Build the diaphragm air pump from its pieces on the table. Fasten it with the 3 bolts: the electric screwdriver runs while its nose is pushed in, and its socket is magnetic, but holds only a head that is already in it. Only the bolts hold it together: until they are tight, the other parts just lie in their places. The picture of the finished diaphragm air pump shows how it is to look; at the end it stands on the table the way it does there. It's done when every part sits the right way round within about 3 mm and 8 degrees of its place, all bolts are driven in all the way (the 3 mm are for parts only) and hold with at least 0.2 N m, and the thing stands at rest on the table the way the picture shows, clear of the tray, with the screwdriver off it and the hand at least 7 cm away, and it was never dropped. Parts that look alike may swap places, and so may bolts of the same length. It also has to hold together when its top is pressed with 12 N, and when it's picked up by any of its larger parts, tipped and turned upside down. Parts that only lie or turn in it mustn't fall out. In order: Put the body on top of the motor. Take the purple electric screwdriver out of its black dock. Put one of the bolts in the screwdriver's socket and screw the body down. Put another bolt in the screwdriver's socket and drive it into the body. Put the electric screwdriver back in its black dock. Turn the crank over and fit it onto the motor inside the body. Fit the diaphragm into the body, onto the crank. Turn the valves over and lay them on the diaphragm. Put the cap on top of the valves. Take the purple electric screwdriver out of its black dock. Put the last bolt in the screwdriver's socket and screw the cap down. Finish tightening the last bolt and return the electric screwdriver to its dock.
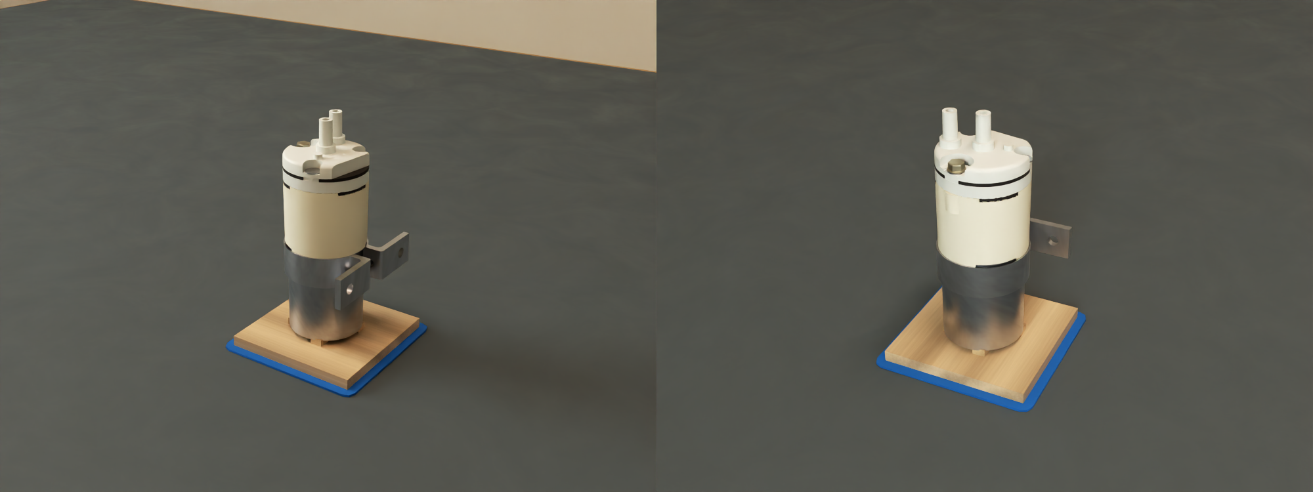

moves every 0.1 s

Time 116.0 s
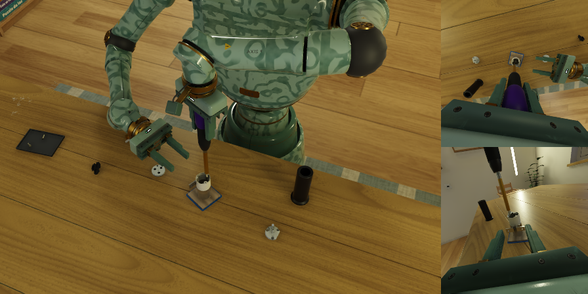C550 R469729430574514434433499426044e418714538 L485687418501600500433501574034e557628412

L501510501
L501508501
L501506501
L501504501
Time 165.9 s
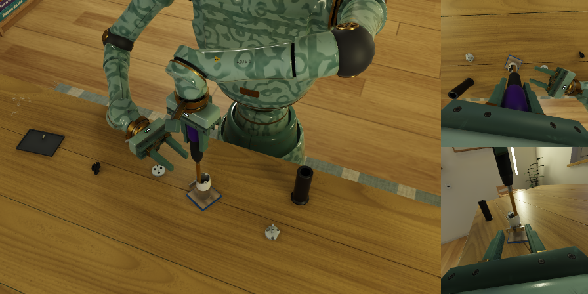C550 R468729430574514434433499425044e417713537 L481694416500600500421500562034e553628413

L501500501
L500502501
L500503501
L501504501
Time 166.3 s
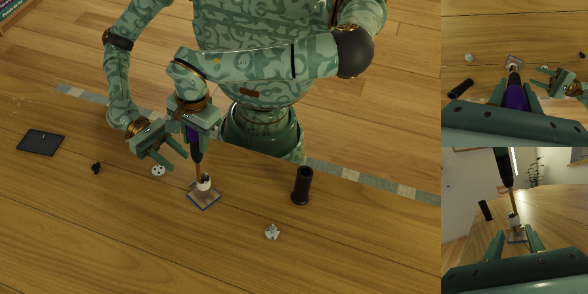C550 R468729430574514434433499425044e417713537 L481695416500600499421501562034e553629413

L501505501
hold
hold
L500504501
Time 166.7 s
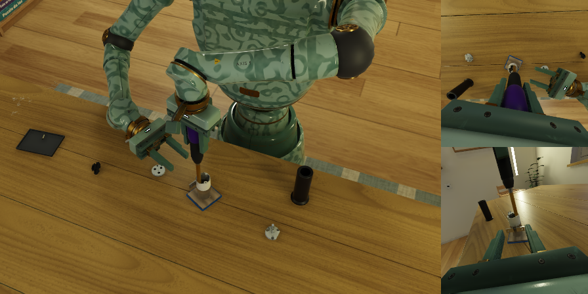C550 R468729430574514434433499425044e417713537 L481696416500600499421500562034e553629413

hold
hold
L501504500
hold
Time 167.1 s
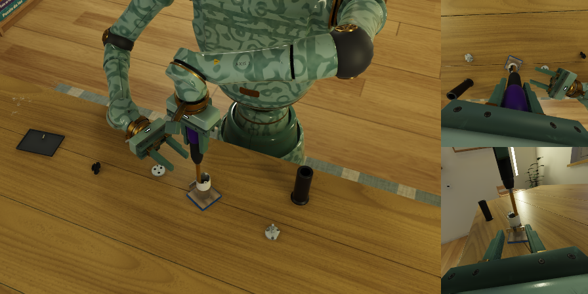C550 R468729430574514434433499425044e417713537 L481696416500600499421501562034e552629413

hold
L501504501
hold
hold
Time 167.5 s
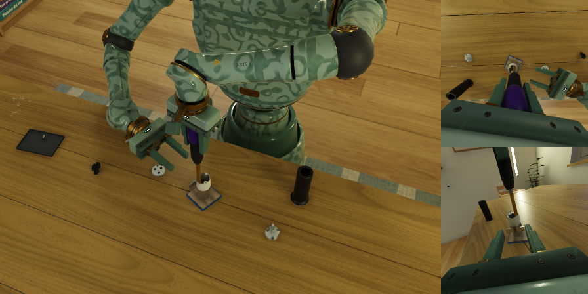C550 R468729430574514434433499425044e417713537 L481696416500600499421500562034e553629413

L501504501
L501505501
hold
hold
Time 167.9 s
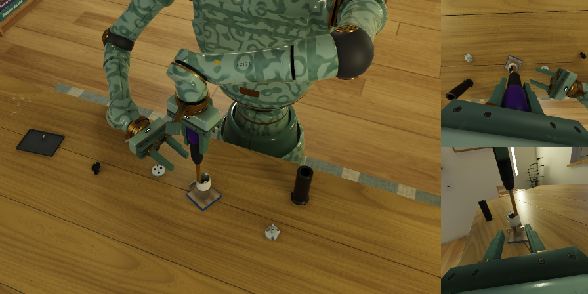C550 R468729430574514434433499425044e417713537 L481697416500600499421500562034e553630413

hold
hold
hold
L500505500
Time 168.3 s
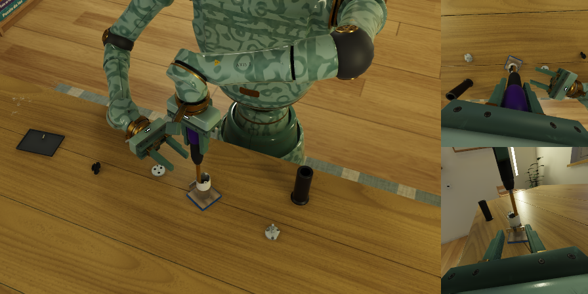C550 R468729430574514434433499425044e417713537 L481697416500600499421500562034e553630413

hold
hold
L501504501
hold
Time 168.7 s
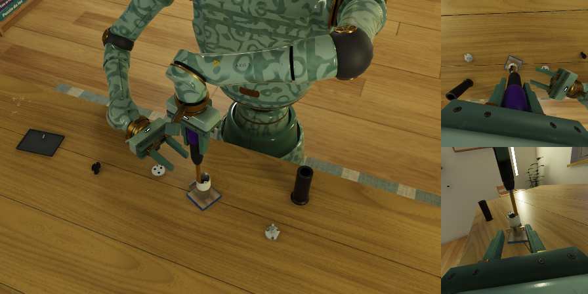C550 R468729430574514434433499425044e417713537 L481697416500600499421501562034e552630413

L501505501
hold
hold
hold
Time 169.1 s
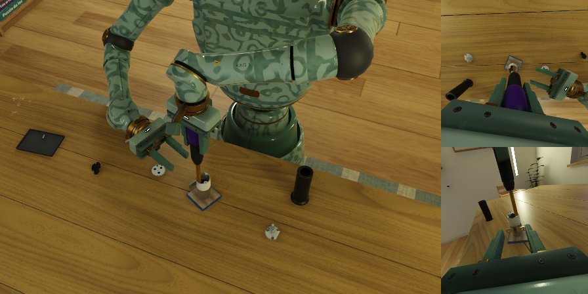C550 R468729430574514434433499425044e417713537 L481697416500600499421501562034e552630413

hold
hold
hold
hold
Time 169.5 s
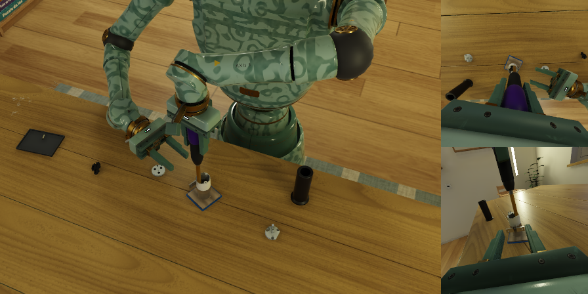C550 R468729430574514434433499425044e417713537 L481697416500600499421501562034e552630413

hold
L501505500
hold
hold
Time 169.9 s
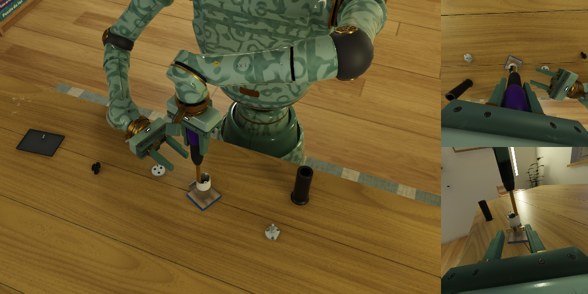C550 R468729430574514434433499425044e417713537 L481697416500600499421500562034e553630413

hold
hold
hold
hold
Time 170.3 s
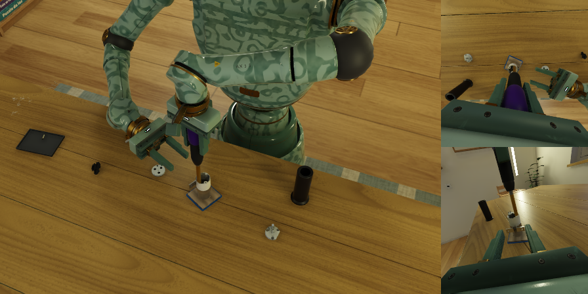C550 R468729430574514434433499425044e417713537 L481697416500600499421500562034e553630413

L501505501
hold
hold
hold
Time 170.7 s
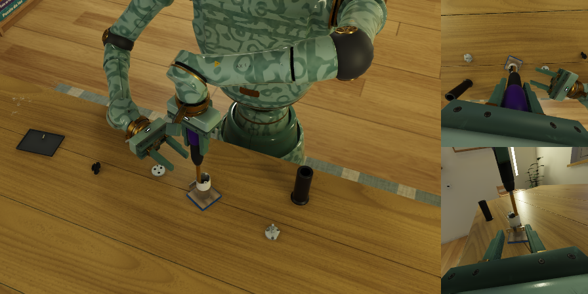C550 R468729430574514434433499425044e417713537 L481697416500600499421500562034e553630413

hold
hold
hold
hold
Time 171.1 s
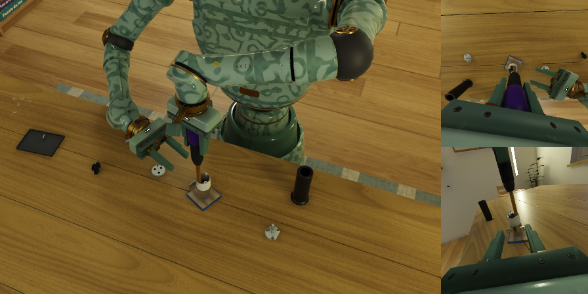C550 R468729430574514434433499425044e417713537 L481698416500600499421500562034e553630413

L500505501
hold
hold
hold
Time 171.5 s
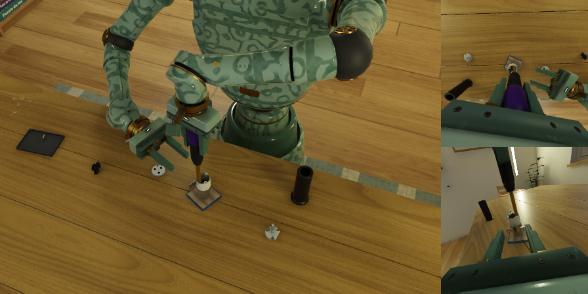C550 R468729430574514434433499425044e417713537 L481698416500600499421501561034e552630413

hold
hold
hold
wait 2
Le502508497
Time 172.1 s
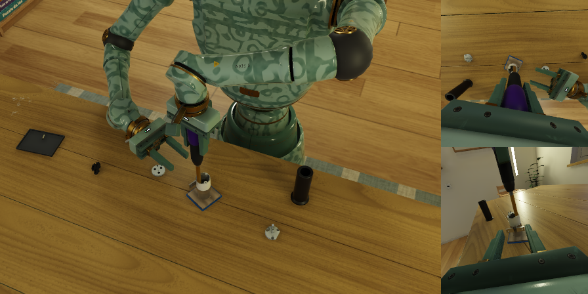C550 R468729430574514434433499425044e417713537 L481698416500600499421501562034e552630413

hold
L501505500
hold
hold
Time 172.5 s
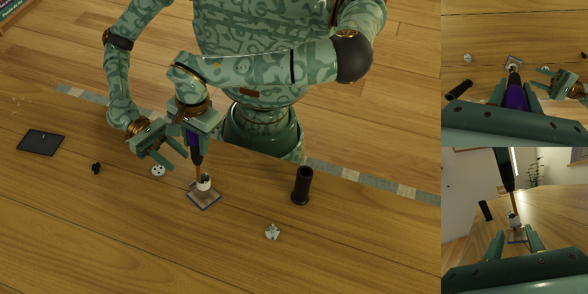C550 R468729430574514434433499425044e417713537 L481698416500600499421500562034e553631412

hold
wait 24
R499500501 L501504501
R498500502501500501500 L501501501
R497500504503500503506 L500497501
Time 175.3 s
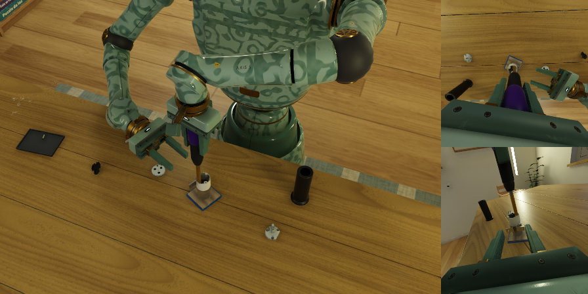C550 R468729430574514434433499425044e416713538 L481697416500600499421500562034e553631413

R495500505504500504500 L501491500
R492501507505500505500 L503485500
R490502510507500508500 L506477500
R488502513508500509500 L511476500500502500500
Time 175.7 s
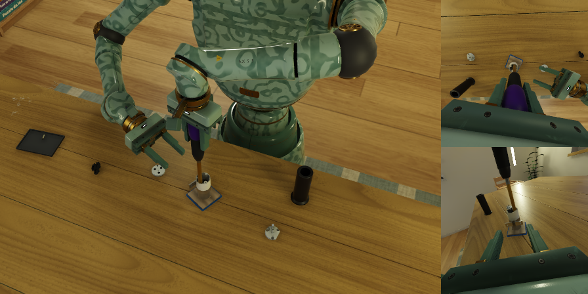C550 R465729433572526436433499425050e410706539 L482692416500600500421500562034e554628413

R485502514509500510500 L519476500500504500500
R485503514510500511500 L528478501500506500500
R486502513510500511500 L536480501500507500500
R486502513510500510500 L541483501500508499500
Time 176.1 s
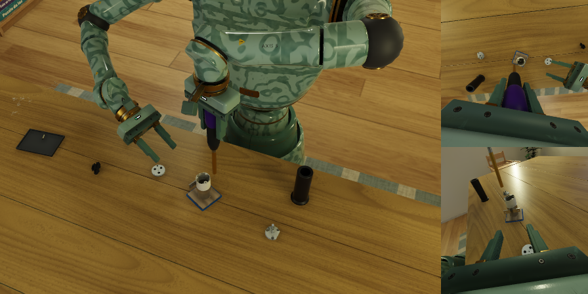C550 R458730439566545440433500426050e401695540 L493683416499600500426500568034e566622412

R485502513510500511500 L544485500500509499500
R484502513510500511500 L546487500501509499500
R484502515510500511500 L548490500501509499500
R484502516510500511500 L549492500500509499500
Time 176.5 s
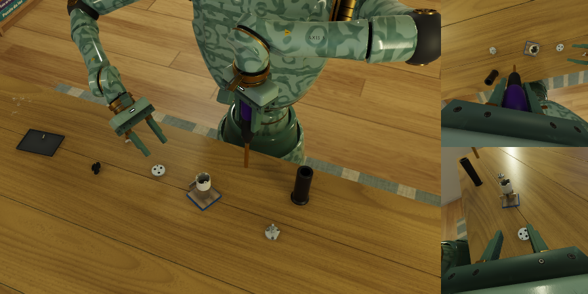C550 R451731445557563448433500426050e396685541 L512677416500600500436500577034e585621412

R483502515511500512500 L551492501500509499500
R483501515511500512500 L551494501500509499500
R483501515510500512500 L548499500501509499500
R484501515510500511500 L541505499501508499500
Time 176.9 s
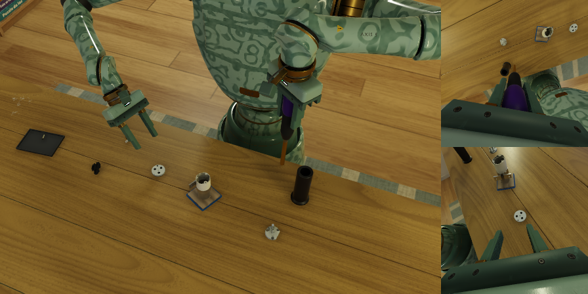C550 R444732451545579459433499426050e393679541 L533676416500600500447500585034e606624416

R483501514511500511500 L532510499500507499500
R482501514511500511500 L524514500500505499500
R482501516511500511500 L517519500500503499500
R483501516511500511500 L511523500500502500500
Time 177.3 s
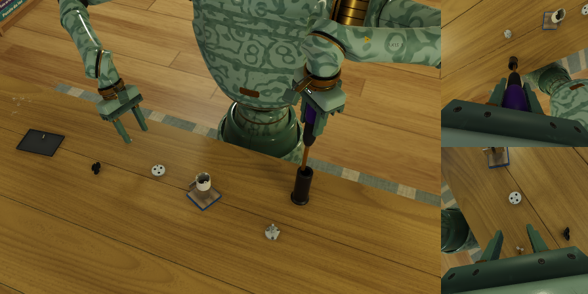C550 R436732457530591472432500426050e392675539 L544682415501600500454500589034e616630419

R484501515510500511500 L505525500
R484500514509500511500 L501526501
R483500515510500511500 L500527501
R484500515510499510500 L500527501
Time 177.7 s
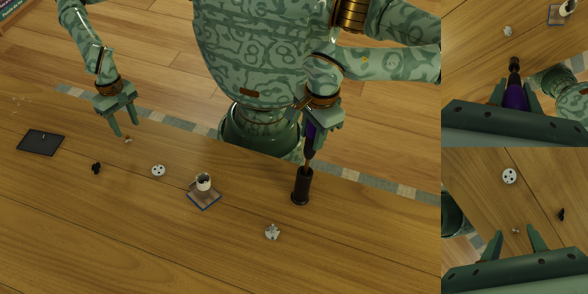C550 R429733464515598485432499427050e391673537 L545694415501600500455500589034e618637418

R486500513509500510500 L501526500
R488500512508500509500 L501523500
R490499510507500507500 L501519500
R492499507505500505500 L501513501
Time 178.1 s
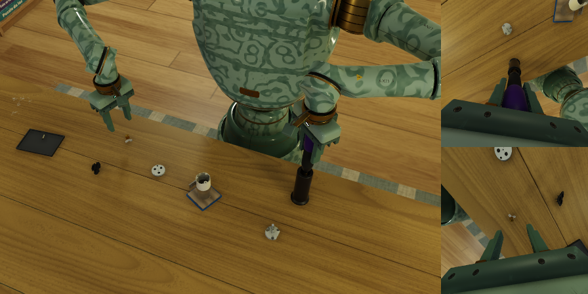C550 R423732468503600497432499427050e390672535 L546704415501600500454500589034e618643416

R495500505503500503500 L501508501
R498500503 L500504500
R499500502
hold
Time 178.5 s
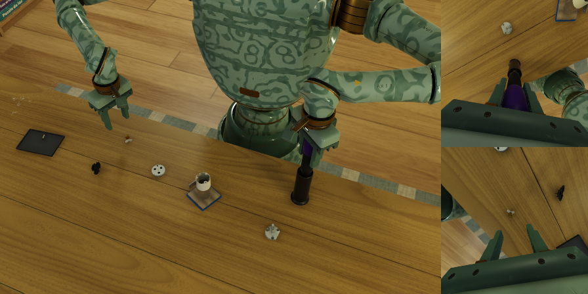C550 R422733470500600500432500427050e390672535 L546707415501600500454500589034e618645416

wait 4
L500500501
L500502501
L500503500
L500503500
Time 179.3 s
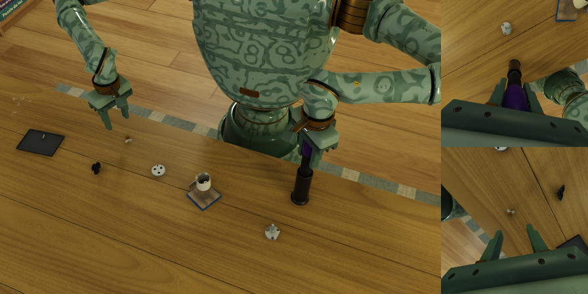C550 R422733470500600500432500427050e390672535 L545708415500600500455500589034e618645416

L500503500
L500502500
L500499500500500500500
L501499501
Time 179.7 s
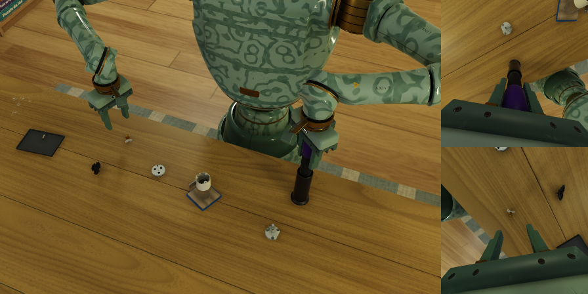C550 R422733470500600500432500427050e390672535 L545709415501600500454500589034e617646416

hold
hold
hold
hold
hold
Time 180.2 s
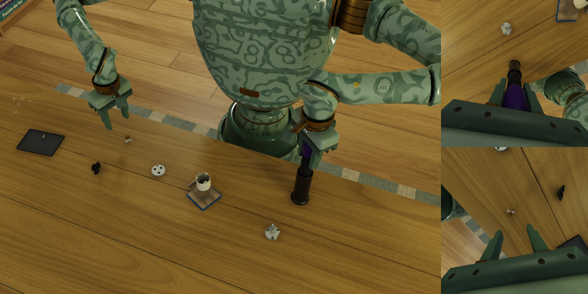C550 R422733470500600500432500427050e390672535 L545709415500600500454500589034e618646416

L501500501500500499525
hold
hold
hold
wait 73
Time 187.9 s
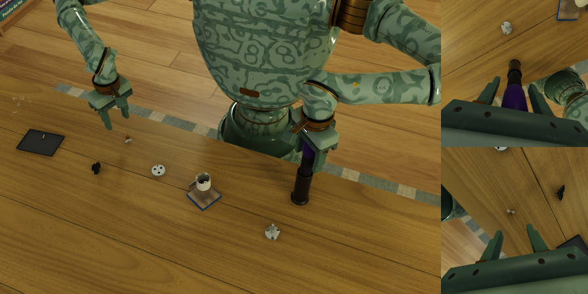C550 R422733470500600500432500427050e390672535 L546709415501600500454501589059e617646416

L500498500
R500500500500498500500 L500496500
R501501500499496500471 L500493500
R501501500499493499500 L500487500
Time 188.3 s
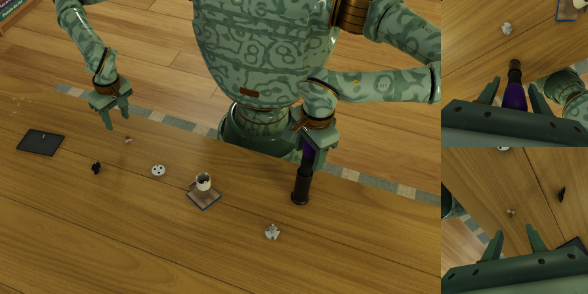C550 R422733470500600499435499424032e390672535 L546707415501600500455501589059e617645416

R501501500498491499500 L500482500
R502502499498489499500 L500478501
R503503499498486499500 L500476501
R503503499497484499500 L499475501
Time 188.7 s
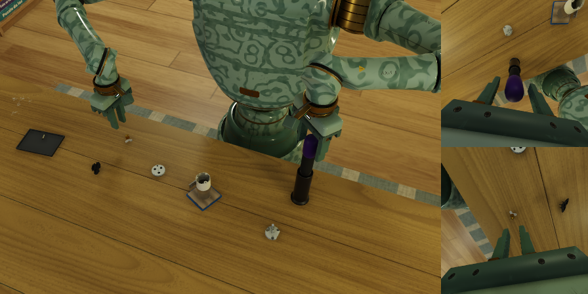C550 R423734469502600496450498413021e390672536 L546697415501600500454501589059e618640417

R503503499497484499500 L496475500500499500490
R503503499497484499500 L492478498500498500500
R503503498497483499500 L486483494500496500500
R503503499497483499500 L481490488500493500500
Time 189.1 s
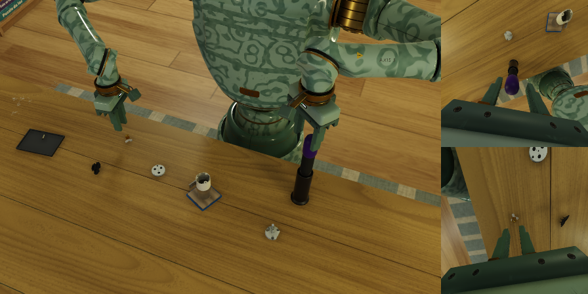C550 R424736468505600493474494404021e390671537 L541688413501600499450501587049e614634417

R502503499497483498500 L480499484500491500500
R503502499497483498500 L482510480500490500500
R503502499498484499500 L489520478500489500500
R504504499498485499500 L498528477500489500500
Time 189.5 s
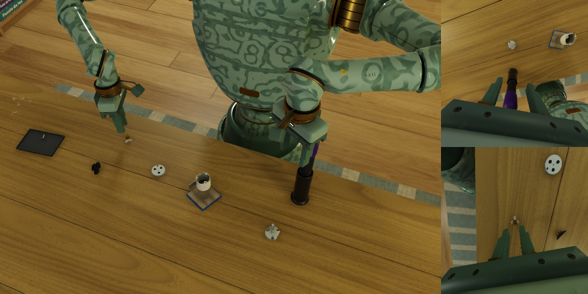C550 R425737468509599491498491400021e390671538 L535694404501600500438501578049e606635413

R504506498498487499500 L506533479499490501500
R503507499498489499500 L512534481499492501500
R502507500498492499500 L515531484499493501500
R501508500499495500500 L515526487499495500500
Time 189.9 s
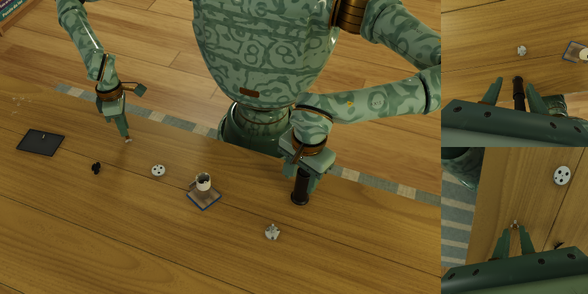C550 R427740467512599490512488401021e390672538 L540708396501600500429501570049e609643412

R502507500499497500500 L514519491500496500500
R502505500 L509513494
R501502500 L505507497
L502502499
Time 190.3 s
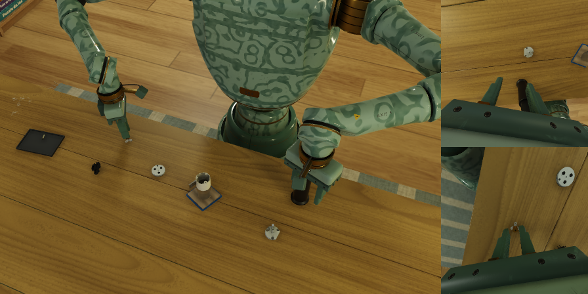C550 R427742467512599490514488402021e391673537 L543713394501600500427500568049e612647413

hold
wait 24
R500501500
R500503500
R501505500
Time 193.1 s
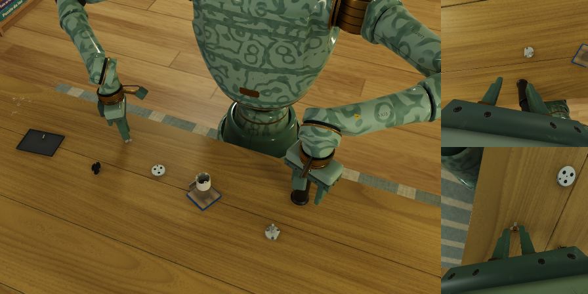C550 R427743467512599489514488402021e391673537 L543713394501600500427500568049e612647413

R501506500501500499500
R501505500
R500503500
R500501500
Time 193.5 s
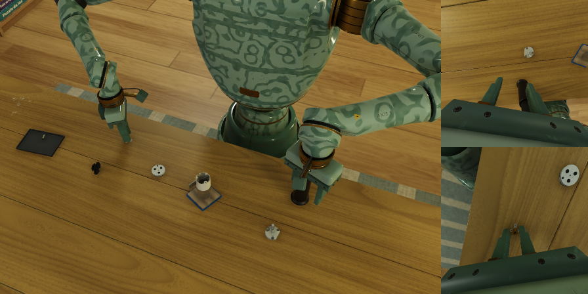C550 R427745467513599490514489402021e391674537 L543713394501600500427500568049e612647413

hold
hold
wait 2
R500500501500501500488
hold
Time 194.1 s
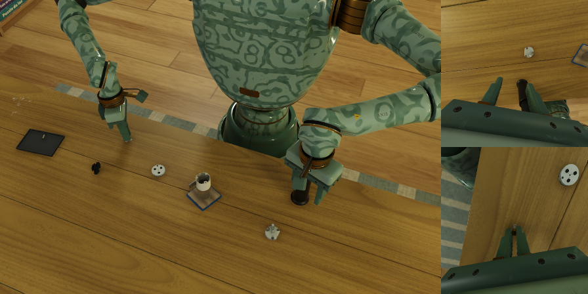C550 R427745467513599490513489402010e391674537 L543713394501600500427500568049e612647413

R500500501500500500500
hold
R500499500500500500497
R500499500500500500506
hold
R501500500
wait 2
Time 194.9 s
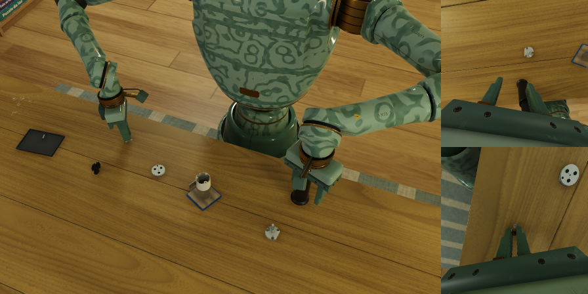C550 R427745467513599490514489402010e391675536 L543713394501600500427500568049e612647413

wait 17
R500498501 L499499500499501501500
R500495500 L498498499498502502491
R501490499 L497498498498504503500
R502485499500500499500 L496497497497506505500
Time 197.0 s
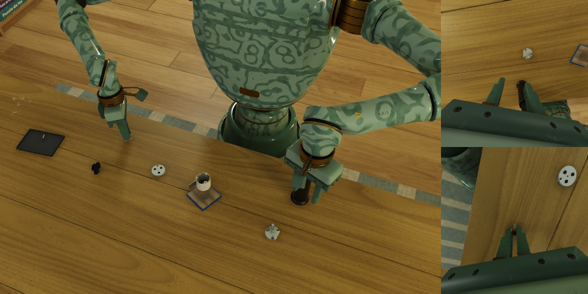C550 R428743467513599490513489402010e391674537 L542712393498600498429500571040e612647413

R506481495500501496500 L494496495495508508500
R510479490501503493500 L492495494494511510500
R516481483502504489500 L490495493494512510500
R520483478502505486500 L490495494494512510500
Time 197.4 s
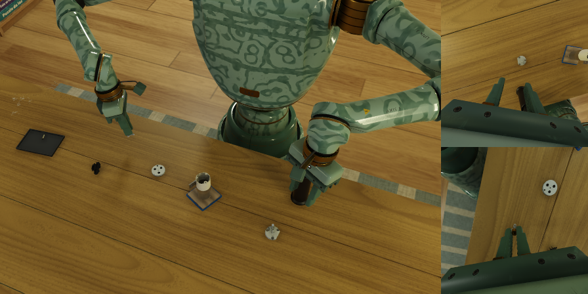C550 R432735462522597491509489401010e391674534 L539710391485598492441498581040e617650415

R525484473502506484500 L489494494493513511500
R528483470502507483500 L490494494493513512500
R529483469502507483500 L490494495493513512500
R529484469502507482500 L490494494493512511500
